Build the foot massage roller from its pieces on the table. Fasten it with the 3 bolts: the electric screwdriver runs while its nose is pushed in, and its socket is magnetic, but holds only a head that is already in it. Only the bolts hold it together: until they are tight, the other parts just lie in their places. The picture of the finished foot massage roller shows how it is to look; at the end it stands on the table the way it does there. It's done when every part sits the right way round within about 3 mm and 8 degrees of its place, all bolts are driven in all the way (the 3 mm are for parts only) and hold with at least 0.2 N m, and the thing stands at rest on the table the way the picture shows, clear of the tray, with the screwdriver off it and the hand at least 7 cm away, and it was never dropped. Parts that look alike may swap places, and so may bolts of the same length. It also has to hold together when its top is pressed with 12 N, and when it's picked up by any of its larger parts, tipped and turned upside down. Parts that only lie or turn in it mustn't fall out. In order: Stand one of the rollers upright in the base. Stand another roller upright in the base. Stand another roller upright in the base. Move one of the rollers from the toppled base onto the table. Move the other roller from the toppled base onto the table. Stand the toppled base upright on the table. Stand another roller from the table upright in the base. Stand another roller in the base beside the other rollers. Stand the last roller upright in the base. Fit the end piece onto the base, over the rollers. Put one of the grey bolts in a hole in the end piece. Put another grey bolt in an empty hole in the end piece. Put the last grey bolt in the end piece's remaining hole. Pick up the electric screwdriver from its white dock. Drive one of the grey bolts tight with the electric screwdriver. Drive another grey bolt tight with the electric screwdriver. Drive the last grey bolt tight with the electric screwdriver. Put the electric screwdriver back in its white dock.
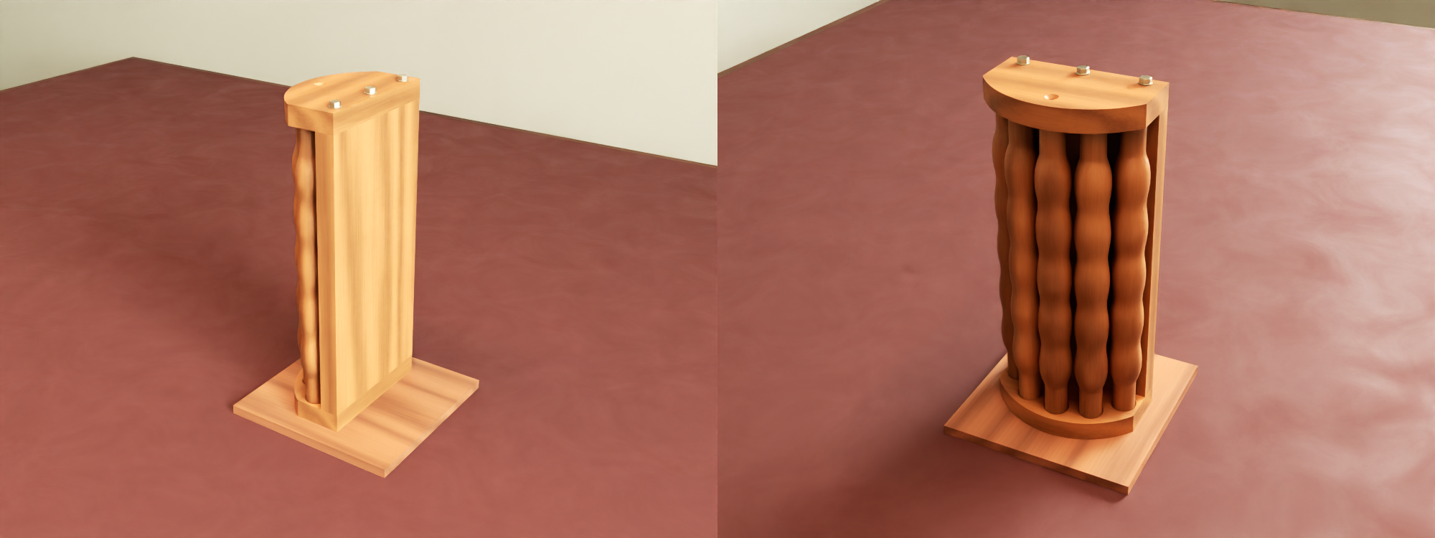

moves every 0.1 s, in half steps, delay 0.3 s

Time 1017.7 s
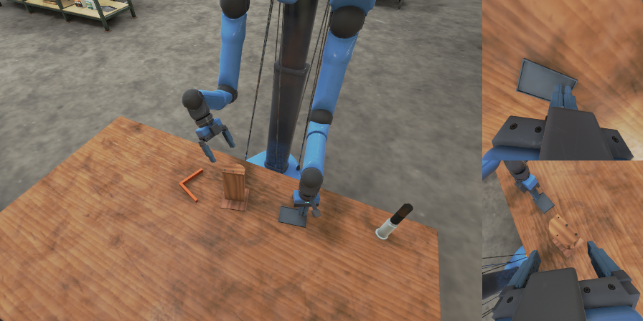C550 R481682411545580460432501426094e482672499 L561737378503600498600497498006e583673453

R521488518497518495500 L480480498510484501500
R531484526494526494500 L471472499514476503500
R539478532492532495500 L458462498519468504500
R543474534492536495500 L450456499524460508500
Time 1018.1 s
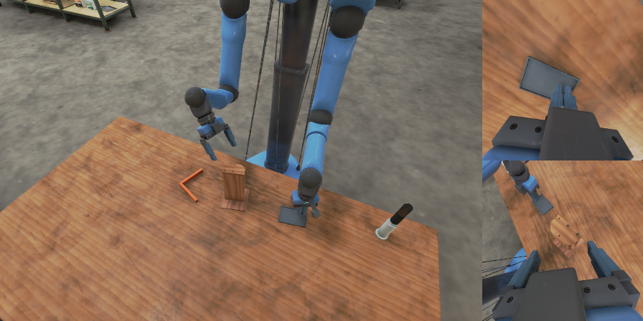C550 R483680413542579455426501432094e485674503 L558734377503600502600497506006e581672450

R539476532492534495500 L440450498529456512500
R531480526492528495500 L432446498531454516500
R521486518495518496500 L427438497535456521500
R511492510497510499500 L423432499538458526500
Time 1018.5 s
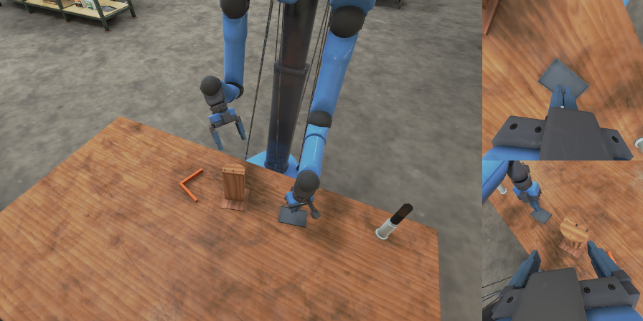C550 R491675420533575443413501451094e490676513 L549727377495599515595500530006e578669443

R505496504 L423426502538462530500
L423422506539468535500
R500500500 L427422516540474541500
L428424525538480545500
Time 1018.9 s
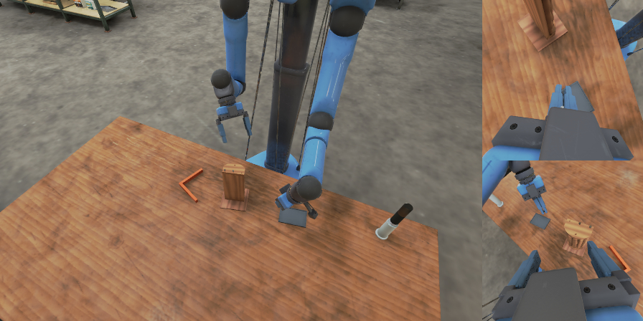C550 R495673423526573437408501462094e493677522 L532713377470589535580503561006e575662431

L427426535537484547500
L428430543536488548500
L434440549533490545500
L443452548529492541500
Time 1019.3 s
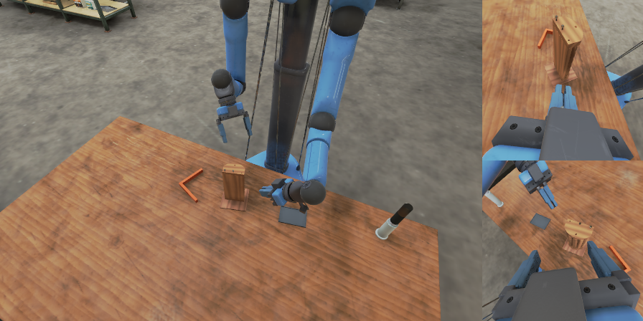C550 R495673423526573437408501462094e493677522 L513694382436558550564506576006e575659427

L454466543523494535500
L465478539517496527500
L478488528511498517500
L486494516506500510500
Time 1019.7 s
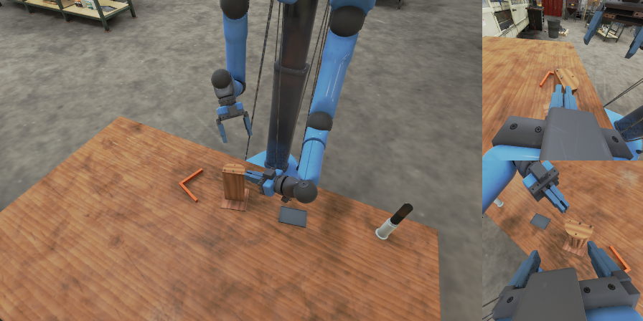C550 R495673423527573437408501462094e493677522 L501684391421528555559507581006e574662431

hold
hold
hold
hold
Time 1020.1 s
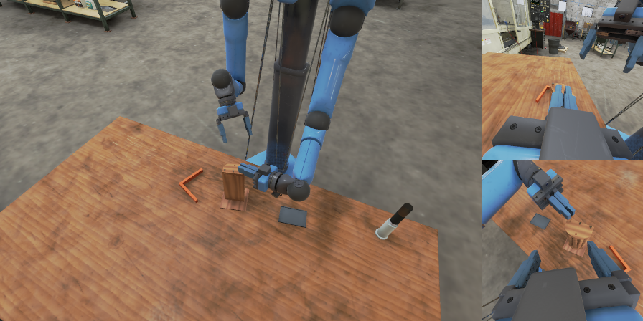C550 R495673423527573437408501462094e493677522 L497682396418514556557507582006e574664435

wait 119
L501502502
L503506501
L504508502
L504506502
L504506502
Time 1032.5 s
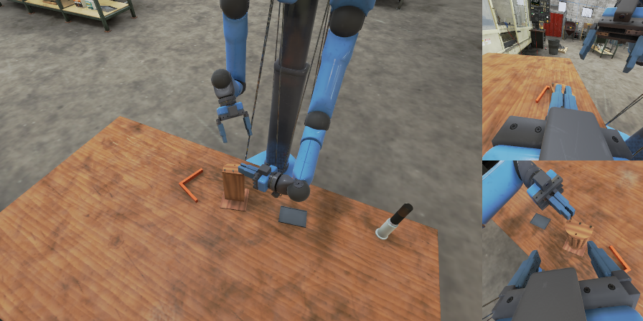C550 R495673423527573437408501462094e493677522 L497682396418514556557508582006e574664436

L503506501
hold
L500502500
hold
